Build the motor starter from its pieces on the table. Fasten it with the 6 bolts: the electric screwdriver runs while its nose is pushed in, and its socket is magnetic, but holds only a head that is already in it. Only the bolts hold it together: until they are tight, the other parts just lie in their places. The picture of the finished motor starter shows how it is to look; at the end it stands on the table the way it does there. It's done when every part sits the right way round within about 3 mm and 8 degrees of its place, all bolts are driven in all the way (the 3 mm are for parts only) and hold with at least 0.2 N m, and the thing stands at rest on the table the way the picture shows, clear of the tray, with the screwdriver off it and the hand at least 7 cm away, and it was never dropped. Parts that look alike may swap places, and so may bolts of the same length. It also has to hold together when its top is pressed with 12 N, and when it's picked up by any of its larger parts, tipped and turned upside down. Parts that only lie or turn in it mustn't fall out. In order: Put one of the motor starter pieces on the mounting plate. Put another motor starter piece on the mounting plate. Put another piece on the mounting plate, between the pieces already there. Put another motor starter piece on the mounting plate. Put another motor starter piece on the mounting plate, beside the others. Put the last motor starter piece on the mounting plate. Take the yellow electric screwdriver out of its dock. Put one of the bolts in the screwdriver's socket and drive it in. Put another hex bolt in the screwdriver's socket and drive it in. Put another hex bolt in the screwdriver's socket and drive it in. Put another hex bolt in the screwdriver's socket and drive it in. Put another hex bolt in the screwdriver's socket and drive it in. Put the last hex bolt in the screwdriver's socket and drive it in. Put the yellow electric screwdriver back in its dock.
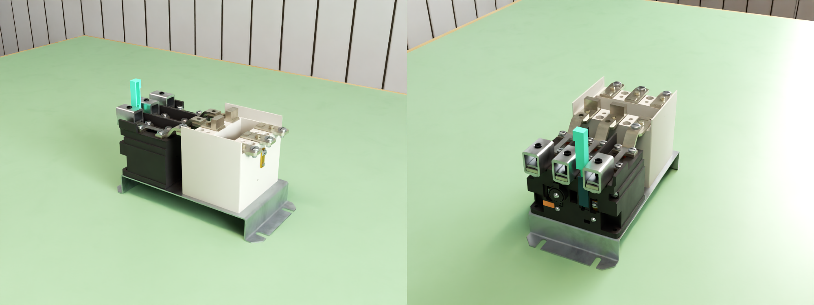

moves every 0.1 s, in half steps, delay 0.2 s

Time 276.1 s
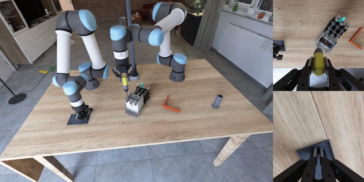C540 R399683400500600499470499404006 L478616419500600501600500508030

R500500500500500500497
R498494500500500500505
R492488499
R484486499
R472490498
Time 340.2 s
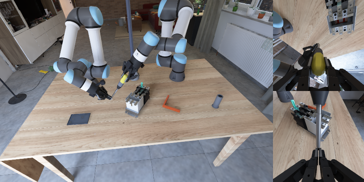C540 R448652419571571505508499400002 L478614421442582497558538428030

hold
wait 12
L500500500496506500500
L500500498486518501500
L500500498480528500500
L500500500478530498500
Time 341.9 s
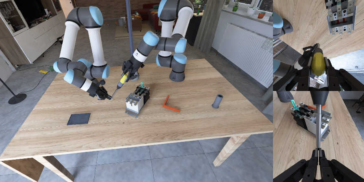C540 R448652419571571505508499400002 L478614421442582497557537427030

L500500500482526499500
hold
hold
hold
hold
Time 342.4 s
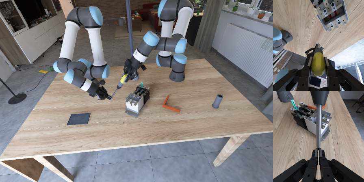C540 R448652419571571505508499400002 L478614421442582497539525411030

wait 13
L500500500496506502500
L500500500486518501500
L498500498480528498500
L498500498478532498500
L500500498482526501500
hold
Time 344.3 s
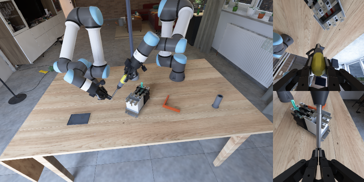C540 R448652419571571505508499400002 L478614421442582497528517405030

hold
hold
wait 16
L500500500496504500500
L500500500488514499500
L500500500482526501500
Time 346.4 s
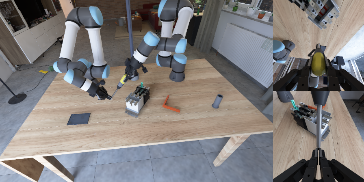C540 R448652419571571505508499400002 L478614421442582498517509402030

L500498500478532500500
L498498498480528500500
L498498500488516501500
L500498500
hold
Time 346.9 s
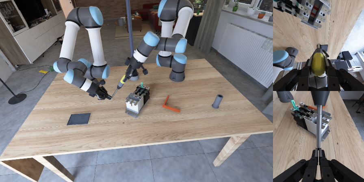C540 R448652419571571504508499400002 L478614420443582497496494400030

hold
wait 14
L500498500498504502500
L500500500490516501500
L500500500482528501500
L500500500478530500500
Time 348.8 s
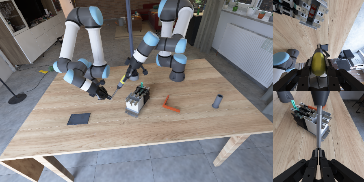C540 R448652419571570505508499400002 L478614420443582497492491401030

L500500500480528500500
hold
hold
hold
hold
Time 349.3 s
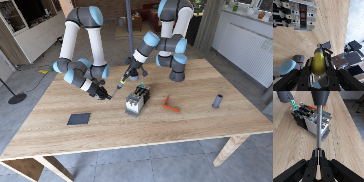C540 R448652419571571505508499400002 L478614420443582497470476407030

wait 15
L500500498494508502500
L500500498486522501500
L500500498480530498500
L500500500478530498500
L500500502484524501500
L500500500492512499500
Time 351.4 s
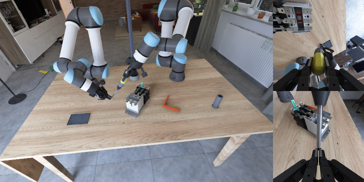C540 R448652419571571505508499400002 L478614420442582498459469415030

hold
hold
hold
hold
hold
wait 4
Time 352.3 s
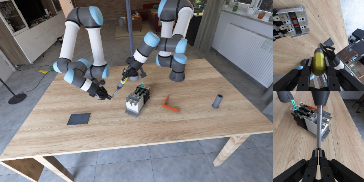C540 R448652419571571505508499400002 L479614420442582498450462422030

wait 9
L500500502500502500500
L500500502492512499500
L502502502484524499500
L502502500480530498500
L500500500480530498500
L498500500486520497500
L498500500496508498500
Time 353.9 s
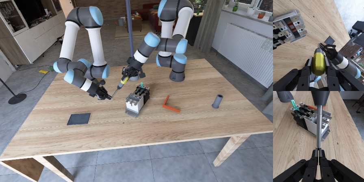C540 R448652419571571505508499400002 L479615420442581497437453438030

L500500500
hold
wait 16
L500500502498504500500
L502498502490516499500
L504498502484526499500
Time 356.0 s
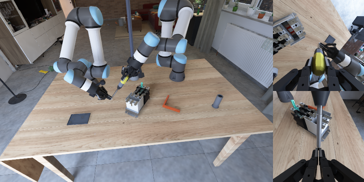C540 R448652419571571505508499400002 L479614420442582497434451443030

L502500500480532498500
L498500496480530498500
L496500498488516499500
hold
hold
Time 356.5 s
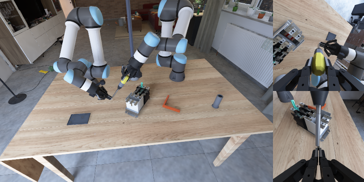C540 R448652419571571504508499400002 L479615420443582498423446467030

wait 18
L500498500
L504494498
L506490498
L508486501
L508488503
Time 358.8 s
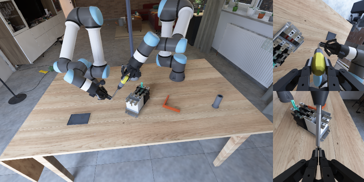C540 R448652419571571504508499400002 L479614420443582498422445469030

hold
hold
hold
L500498500
hold
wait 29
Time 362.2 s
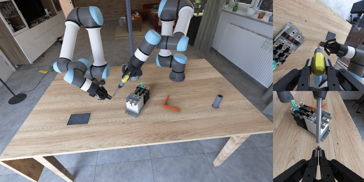C540 R448652419571571505508499400002 L480612420443582498422445469030

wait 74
L500498500502498500500
L500498500504494500500
L500498500510486501500
L502498500516476501500
L502498500522468502500
L500498500528462502500
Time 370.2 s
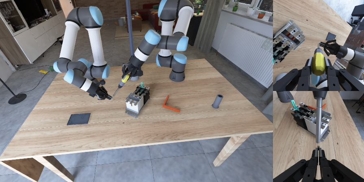C540 R448652419571571505508499400002 L480612420443582498425447460030

L500498500532454503500
L500498500536448503500
L500498502542440503500
L500498502546436504500
L500498502548432504500
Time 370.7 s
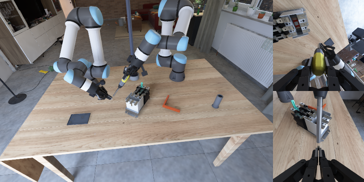C540 R448652419571571505508499400002 L480612420443582498452464420030

L500498502550430504500
L500498502552426504500
L498496502554424504500
L498496502552426504500
L498498502552426504500
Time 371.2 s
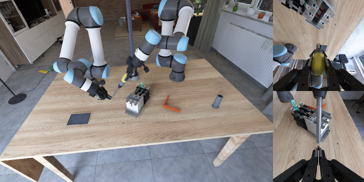C540 R448652419571571505508499400002 L480612421443582498515508402030

L500498502550428504500
L500496502548432504500
L498496502544438504500
L498496500542442503500
L498496500538448503500
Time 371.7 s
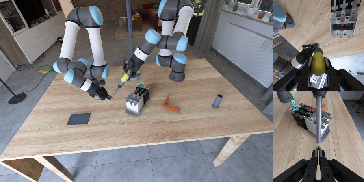C540 R448652419571571505508499400002 L480612421442582497569547445030

L498496500534452503500
L498498500526462502500
L500498500520470502500
L500498500516478501500
L500498500510486501500
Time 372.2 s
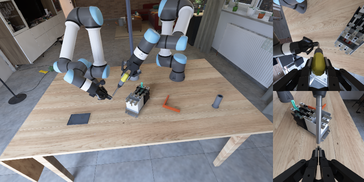C540 R448652419571571505508499400002 L479611421443582497582557495030

L502500500504494502500
hold
hold
L500498500500500500500
hold
